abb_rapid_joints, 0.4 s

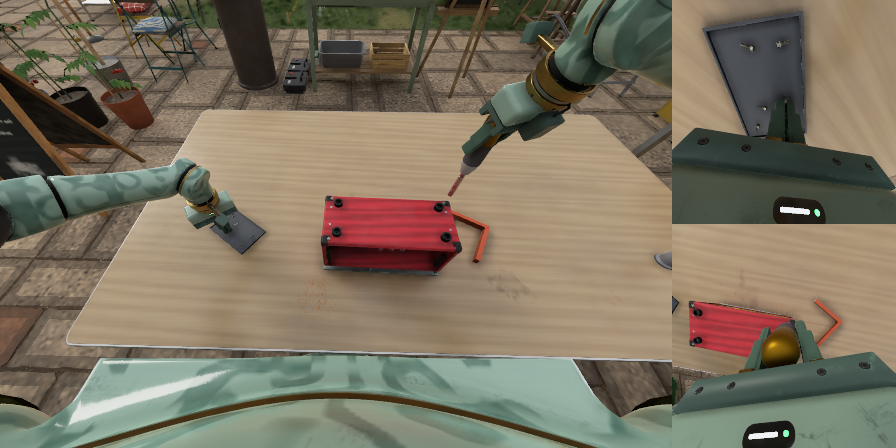R joints 95 62 -73 117 118 -106 69, 486 -264 324, 32 11 -94, 33 -94 0, 34. L joints 79 49 -104 83 -119 72 -129, 495 329 17, 0 0 -100, -54 84 0, 2. Torso joints 328. Base. Head 0 57. Camera 140 0 590, 54 0 -84, 0 -100 0
T_ROB_R: MoveAbsJ [95.1,61.6,-73.1,117.1,118.0,-106.2,69.2], vmax, fine, tool0;
T_ROB_R: g_MoveTo 33.8;
T_ROB_L: MoveAbsJ [79.1,49.0,-104.2,82.6,-119.4,71.7,-129.3], vmax, fine, tool0;
T_ROB_L: g_MoveTo 1.6;
Set_torso [327.8];
Set_base [0.0,0.0,0.0];
Set_head [0.0,57.1];

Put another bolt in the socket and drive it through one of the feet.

T_ROB_R: MoveAbsJ [97.1,56.0,-72.9,115.5,121.8,-105.0,73.8], vmax, fine, tool0;
T_ROB_R: g_MoveTo 23.8;
T_ROB_L: MoveAbsJ [78.6,53.3,-98.5,89.1,-113.4,73.0,-117.0], vmax, fine, tool0;
T_ROB_L: g_MoveTo 0.0;
